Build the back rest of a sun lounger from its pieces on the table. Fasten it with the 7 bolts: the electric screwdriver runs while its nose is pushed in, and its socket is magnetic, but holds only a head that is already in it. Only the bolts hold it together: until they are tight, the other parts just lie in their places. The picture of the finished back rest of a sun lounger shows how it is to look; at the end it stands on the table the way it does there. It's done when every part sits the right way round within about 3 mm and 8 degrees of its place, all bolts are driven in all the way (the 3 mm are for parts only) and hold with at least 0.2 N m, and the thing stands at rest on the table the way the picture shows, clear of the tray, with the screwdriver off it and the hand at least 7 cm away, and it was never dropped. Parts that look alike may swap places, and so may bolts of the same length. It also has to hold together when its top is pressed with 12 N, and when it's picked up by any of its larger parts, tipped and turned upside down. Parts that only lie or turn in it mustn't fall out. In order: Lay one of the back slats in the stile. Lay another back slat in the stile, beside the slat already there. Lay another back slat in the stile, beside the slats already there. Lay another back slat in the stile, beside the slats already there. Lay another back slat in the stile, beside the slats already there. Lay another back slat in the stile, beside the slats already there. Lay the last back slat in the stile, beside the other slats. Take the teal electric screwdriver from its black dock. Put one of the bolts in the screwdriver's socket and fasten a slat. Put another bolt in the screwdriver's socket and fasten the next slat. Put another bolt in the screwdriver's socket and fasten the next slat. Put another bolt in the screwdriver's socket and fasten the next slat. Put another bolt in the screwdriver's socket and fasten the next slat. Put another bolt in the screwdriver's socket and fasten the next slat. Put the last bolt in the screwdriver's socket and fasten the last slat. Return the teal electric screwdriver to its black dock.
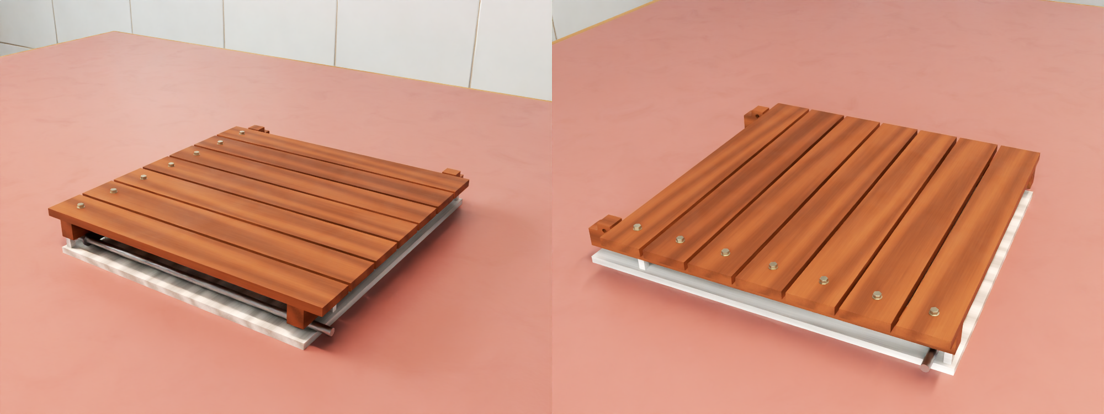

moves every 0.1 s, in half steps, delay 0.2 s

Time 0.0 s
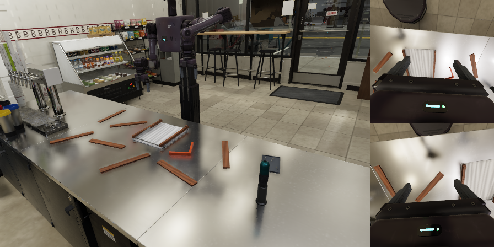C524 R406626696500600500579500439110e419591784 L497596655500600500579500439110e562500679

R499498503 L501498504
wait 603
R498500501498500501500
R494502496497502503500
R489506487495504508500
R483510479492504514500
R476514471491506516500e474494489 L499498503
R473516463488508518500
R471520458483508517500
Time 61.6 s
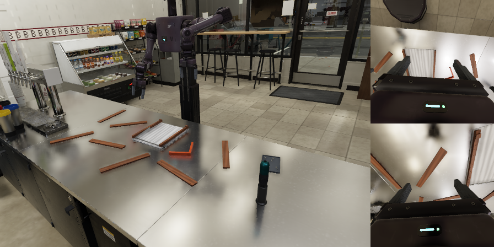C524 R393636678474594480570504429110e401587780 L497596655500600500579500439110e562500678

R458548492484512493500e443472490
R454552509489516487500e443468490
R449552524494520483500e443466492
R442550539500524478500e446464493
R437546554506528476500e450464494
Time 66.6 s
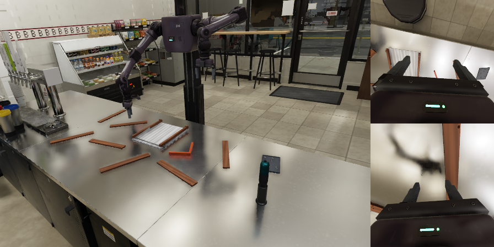C524 R382675680499600500512500401064e393566743 L534597645500600500587501452110e597501679

R487502511
hold
hold
hold
hold
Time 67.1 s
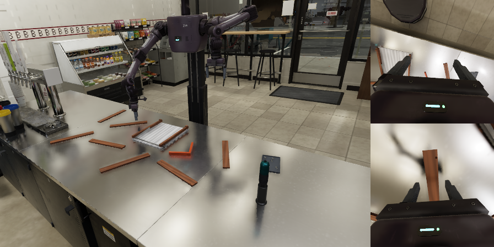C524 R388675675500600500516500401064e397566739 L541596645501600500589499455110e602500679

hold
hold
hold
hold
hold
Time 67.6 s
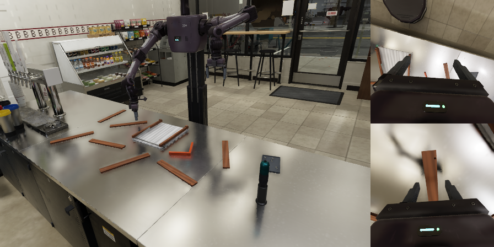C524 R390675674500600500516500401064e398566738 L543596644500600500589500455110e602501680

hold
hold
hold
hold
hold
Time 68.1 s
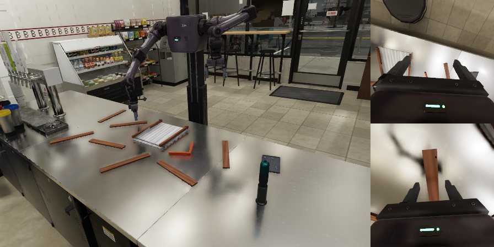C524 R389675674500600500516500401064e398566738 L542596644500600500589500455110e602501680

hold
hold
hold
hold
hold
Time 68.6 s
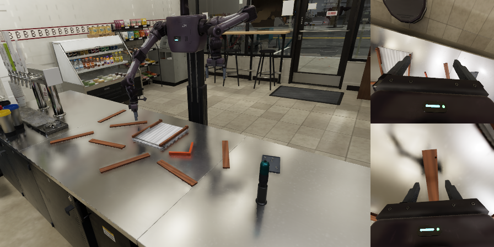C524 R389675674500600500516500401064e398566738 L542596644500600500589500455110e602501680

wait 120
R501500502500500500503
R501506502
R499512503500500500494
R500520504
R500524504500500500487
R497526503
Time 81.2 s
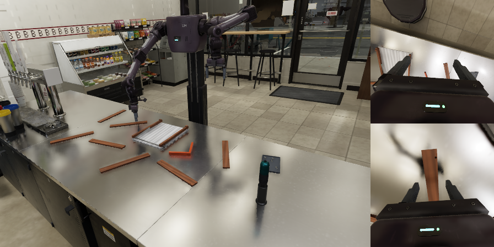C524 R389678674500600500516500401067e400567736 L542596644500600500589500455110e602501680

R499524503
R499518503
R500510504
R500504504
hold
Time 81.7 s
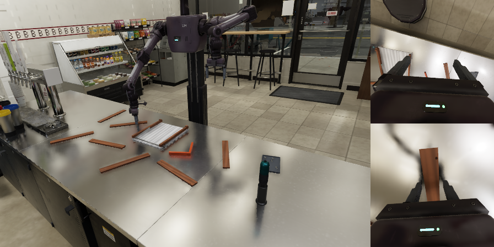C524 R389684674500600500516500401054e408568730 L543596644500600500589500455110e602501680

R501498504
R500498506499500498460
R502496506499500498460
R502496506500502500460
R500496506500500500460
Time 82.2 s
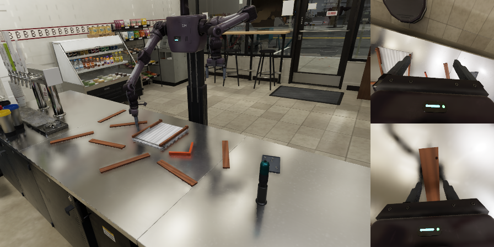C524 R389685674501600500516500401049e409567728 L542596644500600500589500455110e602501680

R500496504500500500490
R501496504500500500490
R502496506500500500490
hold
hold
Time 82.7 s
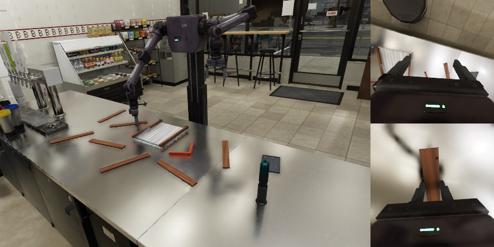C524 R389685674501600500516500401037e410567728 L542596644500600500589500455110e602501680

hold
hold
hold
R501496504
hold
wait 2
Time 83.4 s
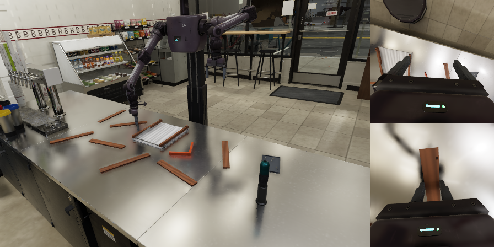C524 R389685674501600500516500401037e410567727 L542596644500600500589500455110e602501680

hold
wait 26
R501488504
R501480504
R500470506
R500464506
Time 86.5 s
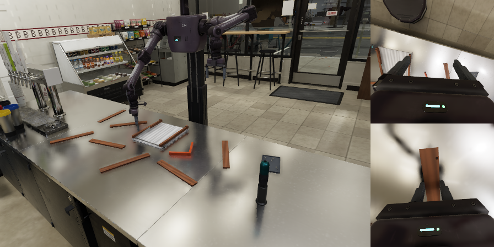C524 R389684673500600500516500401037e407567730 L543596644500600500589500455110e602501680

R500460506
R501464504
R501474502
R501484502
hold
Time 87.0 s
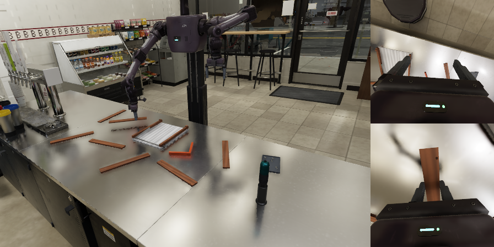C524 R389675674500600500516500401037e398566738 L542596645500600500589500455110e602501680

R500496504
hold
hold
R501498502
hold
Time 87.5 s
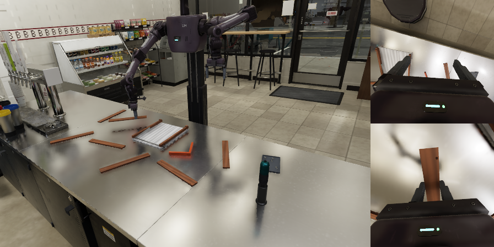C524 R389674674501600500516500401037e397566738 L542596644500600500589500455110e602501680

hold
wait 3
L501498504
L503500503501504502500
L503502503503506503500
L503504503504506505500
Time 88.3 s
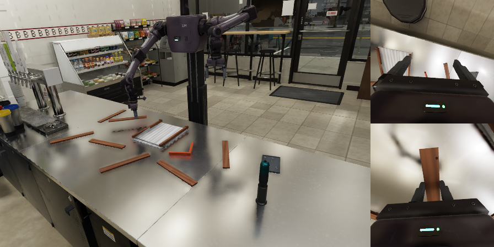C524 R389674674501600500516500401037e397566738 L543596644499600500589501454110e603501680

L503504503505510507500
L503506503506512510500
L504508500506514510500
L503510503507516512500e504510505
Re502496493 L501512504506520515500
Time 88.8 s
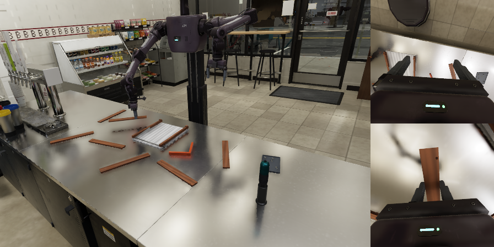C524 R389673674501600500516500401037e397566738 L543599644491599507582511444110e605506682

L500512504505522518500
L498514505506524521500
L494518507505526524500e509538507
L492518507502530527500e507544508
Re503498497 L487520510501532530500
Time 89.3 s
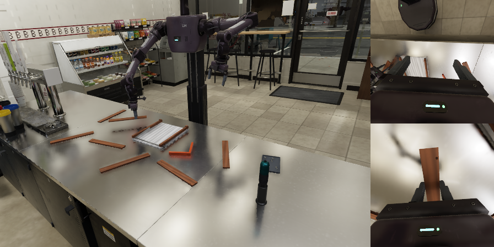C524 R389674674501600500516500401037e397566738 L542604644474595517563529428110e607513684

L483522511500532532500
L476522511497534536500e500558504
R499496503498500501500 L469520510491538538500
L461522511488540541500e490560497
L458524512486538542500
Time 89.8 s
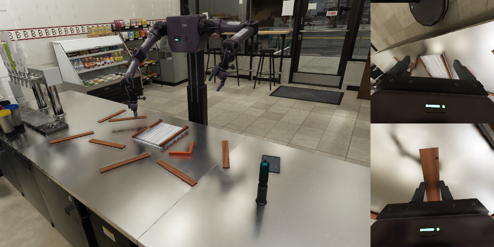C524 R389673674500600500516500401037e397565738 L536610644454585526527541413110e608525685

L452520508482538543500
L447522512479540545500e478560487
L442520512476540548500
L439516509472538549500e467552481
L435514510469536548500
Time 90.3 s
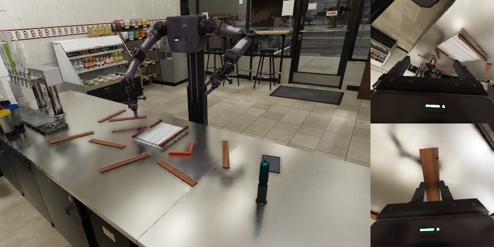C524 R389674674500600500516500401037e396566739 L520617647431562537471523407110e603541683

L433512511467534547500
L432510511463534549500
L430506512461532549500e452536469
L430504512460530547500
L432502511458530546500
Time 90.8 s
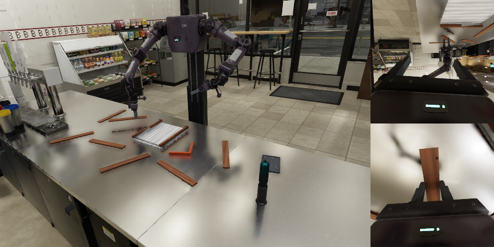C524 R389673674500600500516500401037e397566739 L503620649421542544444478420110e592553677

L433500511458528546500
L437496509457524544500
L439496509456524543500
L441494508458522542500
L445492506459520539500
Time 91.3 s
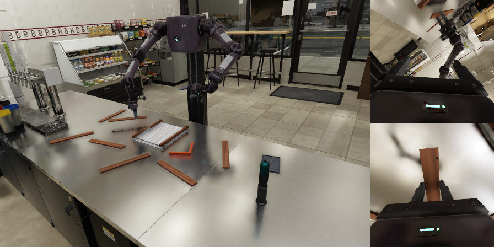C524 R389674674500600500516500401037e397566739 L485621651419525553448427455110e577558669

L451492506459520537500e440504474
L455490505461518537500
L457488504462516534500
L460488503463514532500e445492479
L464488501467514530500
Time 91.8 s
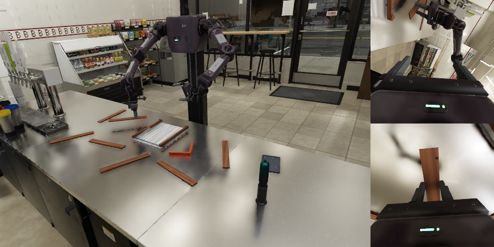C524 R389674674500600500516500401037e396566739 L471619652422517560476403496110e564558662

L468488502468514527500e450490481
L474488499469512525500
L477488500474510521500e459490488
L480488499477508519500
L483490500479508519500
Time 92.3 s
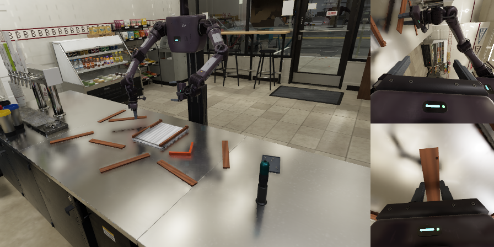C524 R389674674500600500516500401037e396566739 L463616651425515565503404526110e552556659

L487492501482508514500e469492491
L489492500487504510500
L492492501490504508500
L497494503494502507500
L500496504497500503500
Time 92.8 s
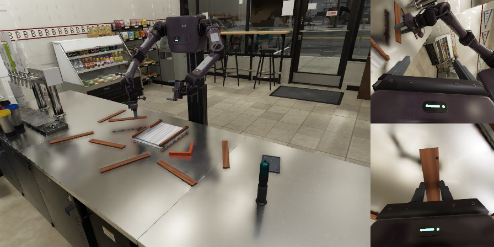C524 R389674674500600500516500401037e396566739 L459614650427516567517410540110e547554657

hold
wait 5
L501498504
hold
hold
hold
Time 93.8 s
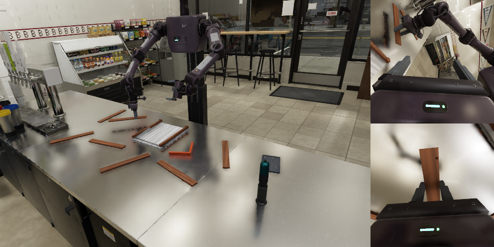C524 R389674674500600500516500401037e396566739 L458614650427516567518411541110e548554657

L501498504500500500486
R510496503497498497500 L501506504
R519492504493494492500 L502518506500500500466
R532488505487488488500 L502526506e462502502
R546484508480482482500 L500532506499500498460
R559478509474478476500 L500530506497500499466
R570476509468474472500 L500526506
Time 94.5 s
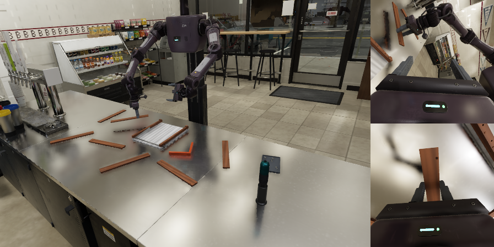C524 R395671674510599490524488404037e392566747 L459620650427516567518410541082e542555657

R574472508463472471500 L501514504500500500500
R576470507459474473500
R576472507458474475500 L501498504
R576472507456476476500
R574470508456478476500
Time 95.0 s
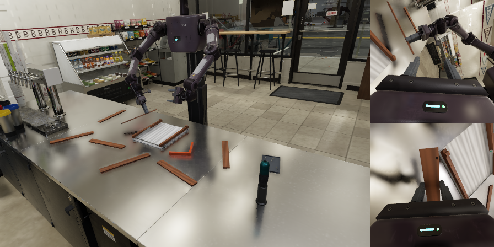C524 R415664676539585464539449423037e387568767 L458624651427516567518411541062e539556658

R573468510455478479500e503506535
R573466510452480482500
R573466510450484483500
R572466509450486483500
R571464511450486483500
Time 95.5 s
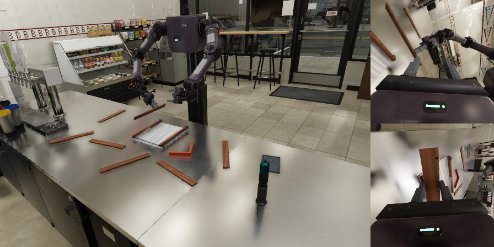C524 R435656678562554443538416462037e389570778 L458624651427516567518411541062e539556658

R569464512450490483500
R570466514449492485500
R570466514449494485500
R568466515449496485500
R559470514456500487500
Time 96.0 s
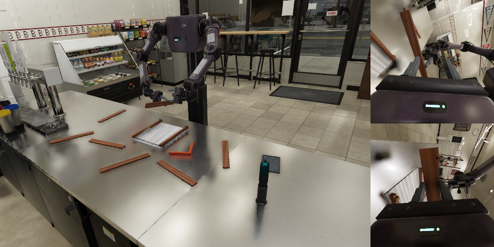C524 R455646681573513433527404511037e397577781 L458624651427516567518411541062e539556658

R547474512464502490500
R534482510474500493500
R522486507481500495500
R510492503
hold
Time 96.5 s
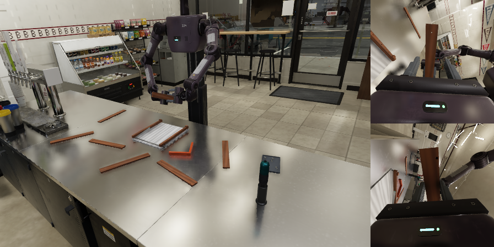C524 R467640683573485433519411541037e406583779 L459624651427516567518411541062e539556658

hold
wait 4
B500500497
B500500484
B500501467
B500501454
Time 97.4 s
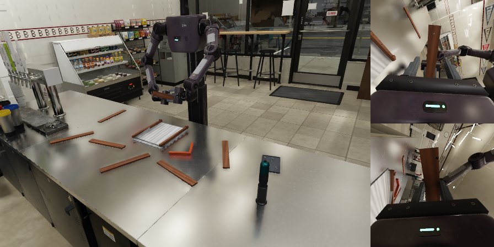C524 R465640684572485432520411540037e406583781 L457624651429516568519411541062e537556657

B500501450
B500500458
B500500474
hold
hold
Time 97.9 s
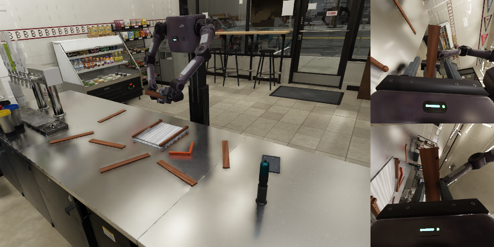C524 R453640690561485422525411537037e410583796 L440624660440516578525411537062e520556653

hold
hold
hold
hold
hold
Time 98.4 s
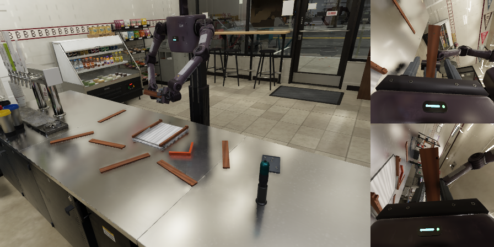C524 R454640690560485422526411537037e411583796 L440624659440516578525411537062e520556653

hold
hold
hold
hold
hold
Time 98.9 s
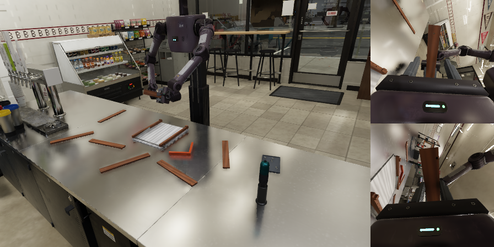C524 R453640690560485422526411537037e411583796 L440624660440516578525411537062e520556653

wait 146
L501498504500500500503
L497498510
L493500516500500500496
L486502525
L478504532500500500489
L472504539
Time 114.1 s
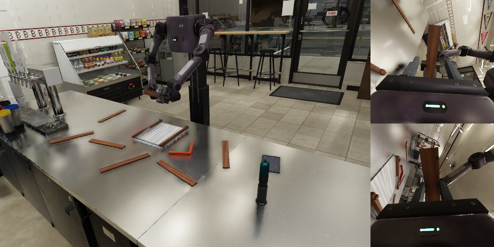C524 R453640690560485422526411537037e411583796 L438624662440516579525410537065e520557654

L471504541500500500488
L474504538
L480504531
L485502523501498502500
L491500516
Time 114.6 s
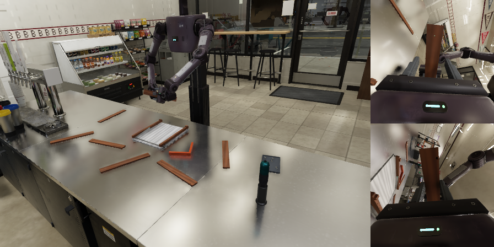C524 R453640690560485422525411537037e411583796 L430626672440516579525410537053e519561657

L495500510
L498498507
hold
hold
L503498501500500500460
